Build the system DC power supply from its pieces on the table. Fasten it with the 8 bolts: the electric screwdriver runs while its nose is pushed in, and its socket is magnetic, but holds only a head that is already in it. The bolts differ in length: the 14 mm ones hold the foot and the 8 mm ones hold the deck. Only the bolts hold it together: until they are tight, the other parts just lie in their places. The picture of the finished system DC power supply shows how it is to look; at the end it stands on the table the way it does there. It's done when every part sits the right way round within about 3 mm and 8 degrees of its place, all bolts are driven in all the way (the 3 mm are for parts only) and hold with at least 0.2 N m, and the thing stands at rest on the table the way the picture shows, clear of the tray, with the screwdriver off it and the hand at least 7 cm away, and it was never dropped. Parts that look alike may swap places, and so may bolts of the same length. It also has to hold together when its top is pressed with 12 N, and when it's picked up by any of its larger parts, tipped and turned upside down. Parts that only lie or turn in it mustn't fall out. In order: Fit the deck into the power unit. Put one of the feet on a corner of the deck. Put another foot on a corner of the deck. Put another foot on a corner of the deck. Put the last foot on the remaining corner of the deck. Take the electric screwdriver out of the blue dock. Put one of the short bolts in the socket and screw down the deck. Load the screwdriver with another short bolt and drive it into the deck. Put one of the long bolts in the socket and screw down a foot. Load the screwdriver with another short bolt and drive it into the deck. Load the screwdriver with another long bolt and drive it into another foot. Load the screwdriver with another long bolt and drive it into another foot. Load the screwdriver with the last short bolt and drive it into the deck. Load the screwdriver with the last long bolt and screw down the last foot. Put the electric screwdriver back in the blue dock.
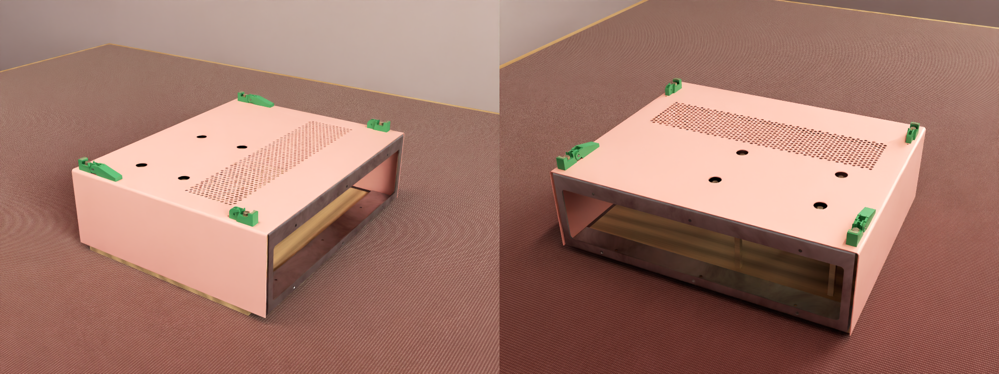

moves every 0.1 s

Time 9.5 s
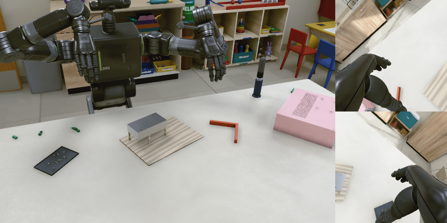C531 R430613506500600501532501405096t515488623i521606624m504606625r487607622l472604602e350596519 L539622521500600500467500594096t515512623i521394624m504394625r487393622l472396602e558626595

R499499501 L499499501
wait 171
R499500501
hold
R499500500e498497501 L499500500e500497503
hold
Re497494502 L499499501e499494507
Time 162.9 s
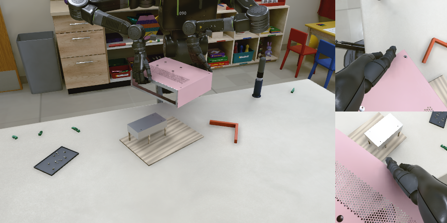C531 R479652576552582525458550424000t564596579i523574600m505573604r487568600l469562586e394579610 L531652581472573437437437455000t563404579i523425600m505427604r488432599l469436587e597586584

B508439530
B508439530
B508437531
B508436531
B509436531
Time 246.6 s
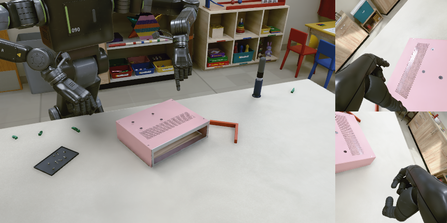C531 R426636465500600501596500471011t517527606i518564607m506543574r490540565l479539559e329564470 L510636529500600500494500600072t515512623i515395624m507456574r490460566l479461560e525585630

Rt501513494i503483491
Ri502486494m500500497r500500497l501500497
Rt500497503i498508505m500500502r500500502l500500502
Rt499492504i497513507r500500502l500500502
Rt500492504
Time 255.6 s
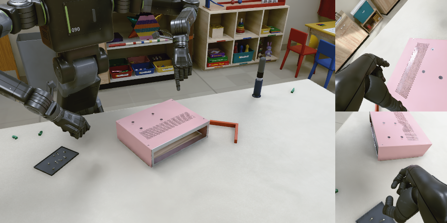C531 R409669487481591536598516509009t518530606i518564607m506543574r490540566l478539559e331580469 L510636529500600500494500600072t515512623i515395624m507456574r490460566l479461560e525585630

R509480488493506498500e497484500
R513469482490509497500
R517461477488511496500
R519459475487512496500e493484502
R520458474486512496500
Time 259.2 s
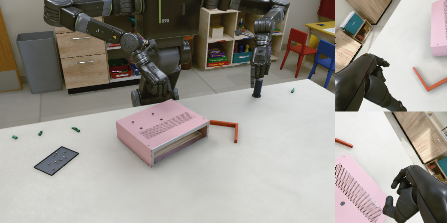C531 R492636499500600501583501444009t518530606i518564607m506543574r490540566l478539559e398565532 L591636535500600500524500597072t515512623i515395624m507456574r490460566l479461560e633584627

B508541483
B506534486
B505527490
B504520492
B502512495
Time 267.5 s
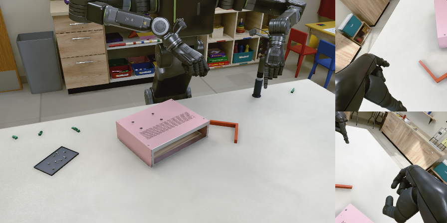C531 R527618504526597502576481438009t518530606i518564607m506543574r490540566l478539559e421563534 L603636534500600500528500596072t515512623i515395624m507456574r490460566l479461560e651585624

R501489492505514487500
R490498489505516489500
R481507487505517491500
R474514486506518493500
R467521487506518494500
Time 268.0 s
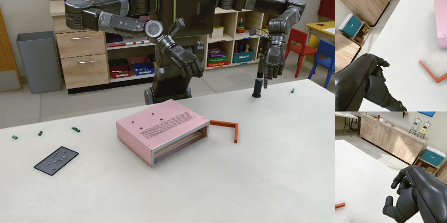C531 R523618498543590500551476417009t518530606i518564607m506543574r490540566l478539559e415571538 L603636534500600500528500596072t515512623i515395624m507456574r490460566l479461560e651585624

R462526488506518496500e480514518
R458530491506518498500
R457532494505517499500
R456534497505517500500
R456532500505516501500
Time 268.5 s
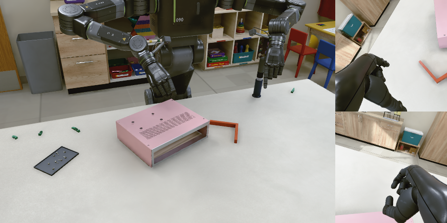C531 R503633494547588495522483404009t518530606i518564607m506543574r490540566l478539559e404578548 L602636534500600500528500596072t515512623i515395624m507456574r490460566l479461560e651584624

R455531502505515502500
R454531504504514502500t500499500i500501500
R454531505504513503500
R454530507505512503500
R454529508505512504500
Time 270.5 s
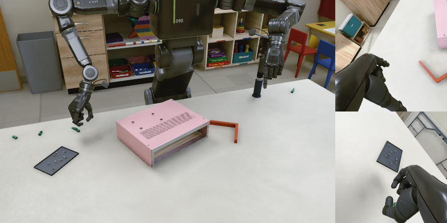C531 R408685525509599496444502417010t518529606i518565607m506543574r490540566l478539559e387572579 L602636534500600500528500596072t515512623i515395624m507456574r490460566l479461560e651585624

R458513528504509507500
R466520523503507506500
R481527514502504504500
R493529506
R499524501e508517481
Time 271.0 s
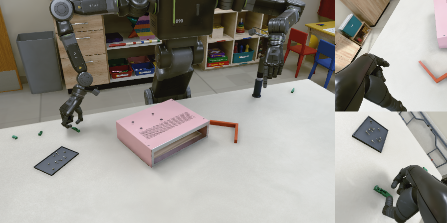C531 R393696535501600500436500423010t518529606i518565607m506543574r490540566l478539559e388576576 L602636534500600500528500596072t515512623i515395624m507456574r490460566l479461560e651585624

R500515500
R501506499
hold
hold
Ri500500501
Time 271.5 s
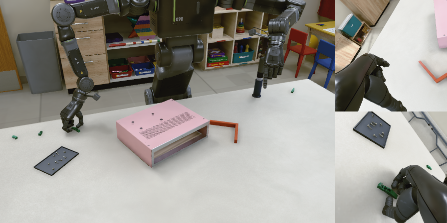C531 R393700535501600500436500423010t518529606i518565607m506543574r490540566l478539559e390579572 L602636534500600500528500596072t515512623i515395624m507456574r490460566l479461560e651584624

hold
hold
hold
hold
hold
hold
Ri499500500
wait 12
Ri500500501
hold
hold
Ri499500501
hold
hold
hold
hold
R502499501
R503498501501501500500i500501500
hold
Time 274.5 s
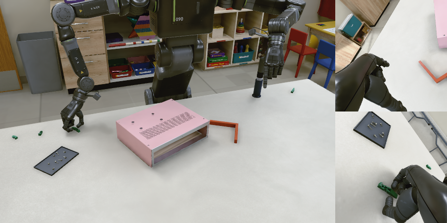C531 R394699535501600500435501424010t518529606i517565608m506543574r490540566l478539559e390579573 L602636534500600500528500596072t515512623i515395624m507456574r490460566l479461560e651584624

hold
Ri500500499
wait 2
Rt500504500i501495500
Rt500505500
hold
Ri500495500
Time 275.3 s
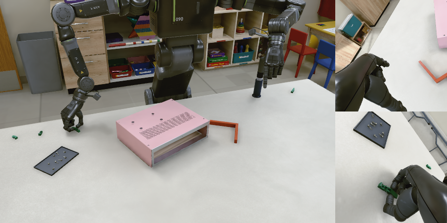C531 R394699535501600500435501424004t518533606i518561608m506543574r490540566l478539559e390579572 L602636534500600500528500596072t515512623i515395624m507456574r490460566l479461560e651584624

Ri500495500
Rt499501500i500495500
Rt500502500i501495500
Rt499500500i500499500
Rt500501499i500498498m500500499r500501499l501500499
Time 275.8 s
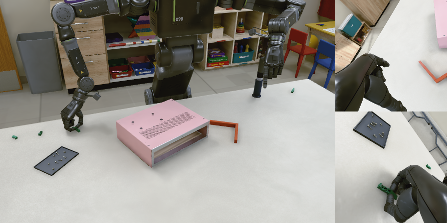C531 R394699535501600500435501424001t517534607i519556609m506543574r490540566l478539559e390579573 L602636534500600500528500596072t515512623i515395624m507456574r490460566l479461560e651584624

Rt500503498i500497497m500500497r500500497l501500497
Rt501503498
Rt501504499i501496499m500500497r500500497
Rm500500497r500500497l501500497
Rm500500497
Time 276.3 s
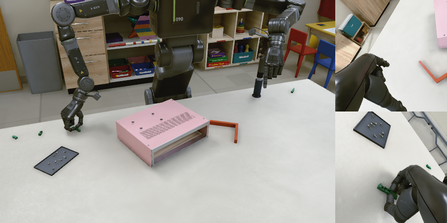C531 R394699535501600500435501424000t518535606i519555608m506543569r490540562l479539555e390579572 L602636534500600500528500596072t515512623i515395624m507456574r490460566l479461560e651584624

Rm500500497r500500497
Ri500496498m500500497l500501498
Rm500500497r500501498
Rm500501498
Rm500501498r500501499l500501499
Rr500501499
hold
Rr500501499
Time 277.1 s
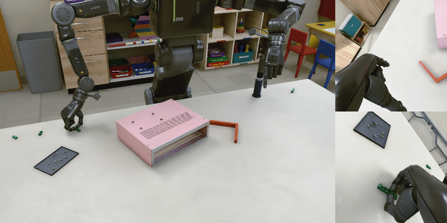C531 R394699535501600500435501424000t518535606i519555608m506544564r490542558l479541552e390579573 L602636534500600500528500596072t515512623i515395624m507456574r490460566l479461560e651584624

Rr499501499
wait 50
R501495500
R501488500
R501484500
R501483500
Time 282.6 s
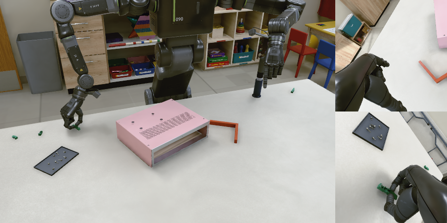C531 R394696535501600501435501424000t518535606i519555608m506544564r490542558l479541552e389576574 L602636534500600500528500596072t515512623i515395624m507456574r490460566l479461560e651584624

R501488500
hold
R500498500
hold
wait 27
Rt501503499
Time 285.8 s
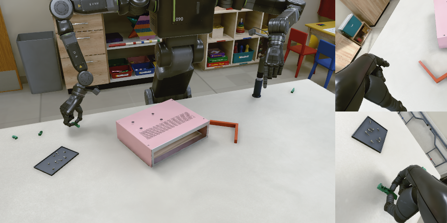C531 R394693535501600500435501424000t518535606i519555608m506544564r490542558l479541552e388574576 L602636534500600500528500596072t515512623i515395624m507456574r490460566l479461560e651584624

hold
hold
hold
hold
R506496499500498500500
R516490496500494500500
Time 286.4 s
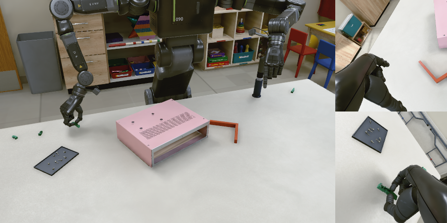C531 R395693535501600500436501423000t518535606i519555608m506544564r490542558l479541552e388574576 L602636534500600500528500596072t515512623i515395624m507456574r490460566l479461560e651584624

R528483491499489500500
R539478487499485500500
R546475486500482500500
R548474486500481499500
R548474485500481499500
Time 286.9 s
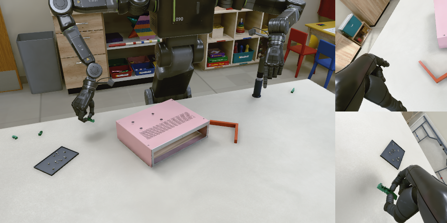C531 R414682530501600500458501409000t518535606i519555608m506544564r490542558l479541552e387570578 L602636534500600500528500596072t515512623i515395624m507456574r490460566l479461560e651584624

R550473485500481500500
R550472485499481500500
R550472485499481499500
R549474485500481499500
R549474485500481499500
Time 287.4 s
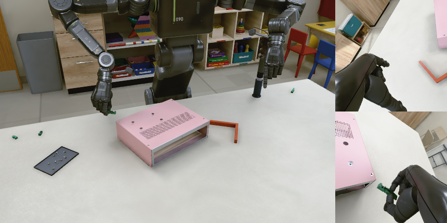C531 R438669522501600500490500400000t518535606i519555608m506544564r490542558l479541552e388571577 L602636534500600500528500596072t515512623i515395624m507456574r490460566l479461560e651584624

R550474485500481499500
R551474484500481499500
R550475484499481500500
R550475485499481500500
R549476486500481499500
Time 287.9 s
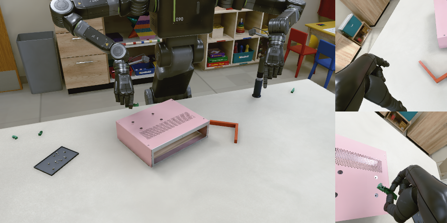C531 R463656515502600500524500403000t518535606i519555608m506544564r490542558l479541552e391577568 L602636534500600500528500596072t515512623i515395624m507456574r490460566l479461560e651584624

R548475486500481499500e515510473
R547475487499481500500
R547476488499480500500
R545479491500480499500
R540482494500480499500
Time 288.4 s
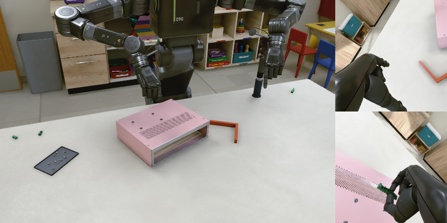C531 R487644508502600501556499417000t518535606i519555608m506544564r490542558l479541552e400581554 L602636534500600500528500596072t515512623i515395624m507456574r490460566l479461560e651584624

R533486498499480499500
R528491503499480499500
R523496508499480499500
R518500513500480500500e507498491
R513504518500480500500
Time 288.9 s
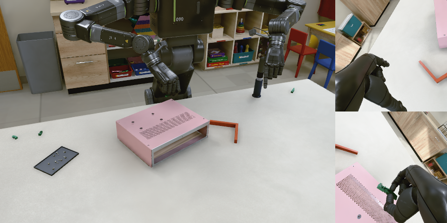C531 R501641510503600501581498442000t518535606i519555608m506544564r490542558l479541552e407582546 L603636534500600500528500596072t515512623i515395624m507456574r490460566l479461560e651584624

R509508521500480499500
R506511525500480499500
R504512526500480499500
R503513526499481499500
R503513526499480499500
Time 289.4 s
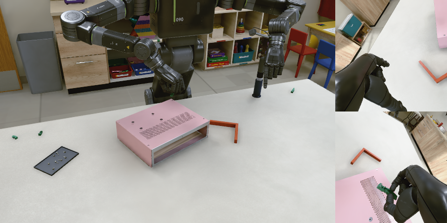C531 R504646521503600501596497474000t518535606i519555608m506544564r490542558l479541552e407583546 L603636534500600500528500596072t515512623i515395624m507456574r490460566l479461560e651584624

R503513526500480500500
R503513525500480500500
R504514525500480500500
R504514525500480500500
R504514525500480500500
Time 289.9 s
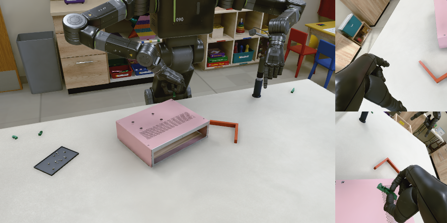C531 R506654533503600502600497509000t518535606i519555608m506544564r490542558l479541552e409587545 L603636534500600500528500596072t515512623i515395624m507456574r490460566l479461560e651584624

R504514525500480499500e510505492
R505513525500480499500
R505512525500480500500
R504512526500480500500
R503512525500480500500
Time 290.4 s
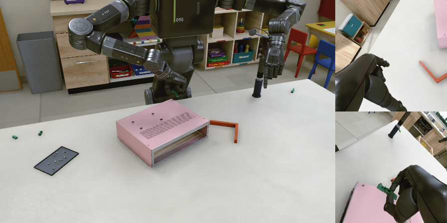C531 R508661546503600503590496543000t518535606i519555608m506544564r490542558l479541552e415590541 L603636534500600500528500596072t515512623i515395624m507456574r490460566l479461560e651584624

R503515523500481500500
R503521518500485500500
R502525513500490500500
R500523507
R499516503
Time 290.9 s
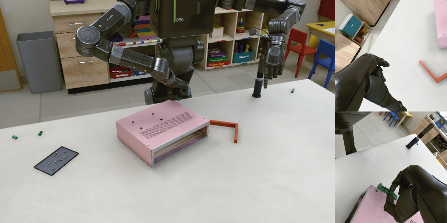C531 R510671553502600503578496563000t518535606i519555608m506544564r490542558l479541552e421597539 L603636534500600500528500596072t515512623i515395624m507456574r490460566l479461560e651584624

R499508501
hold
hold
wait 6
Rt500504498
hold
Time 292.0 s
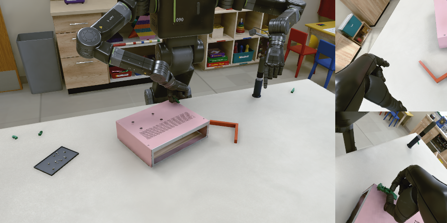C531 R510674553502600503578496562000t518535606i519555608m506544564r490542558l479541552e421598539 L603636534500600500528500596072t515512623i515395624m507456574r490460566l479461560e651584624

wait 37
Rt500503499
hold
hold
hold
hold
hold
hold
hold
hold
hold
hold
hold
hold
R499500500
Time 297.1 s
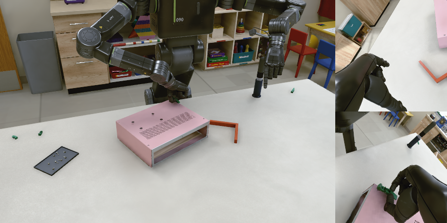C531 R510674553502600503578496562000t518535606i519555608m506544564r490542558l479541552e421598539 L603636534500600500528500596072t515512623i515395624m507456574r490460566l479461560e651584624

R498503500499499499500
R498505501
hold
hold
Rt501504499i501496498r500501500
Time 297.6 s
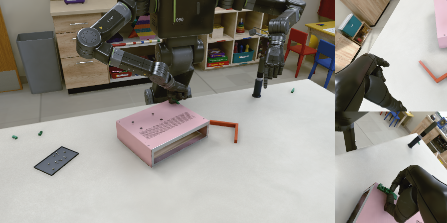C531 R509675553503600502577496563000t518535606i519555608m506544564r489542557l479541552e421599539 L603636534500600500528500596072t515512623i515395624m507456574r490460566l479461560e651584624

hold
hold
Rt500504498
hold
hold
hold
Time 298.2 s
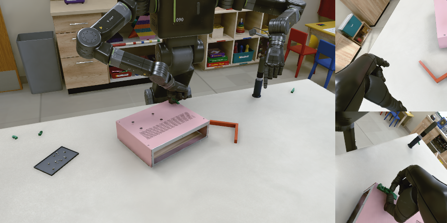C531 R509675553503600502577496563000t518535607i519555608m506544564r490543557l479541552e421599539 L603636534500600500528500596072t515512623i515395624m507456574r490460566l479461560e651584624

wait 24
Rt500502499i500498499
Rt500501500i500499500
Rt500499500i500501500
Rt500498500i500502500
Rt500497501i500503500
Rt500497500i499505500m500499503r500500502l500499502
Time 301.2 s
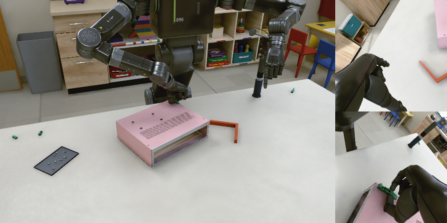C531 R509675553503600502577496563003t518533607i519557608m506544564r490543557l479541552e421599539 L603636534500600500528500596072t515512623i515395624m507456574r490460566l479461560e651584624

Rt500500499m500500506r500500503l500498503
Rt500501499m500499507r500498506l500499505
Rt499497500i499505500m500500506r500498506l500499505
R499498500t499494501i499506500m500500502
Rm500500502r500499503l500500502
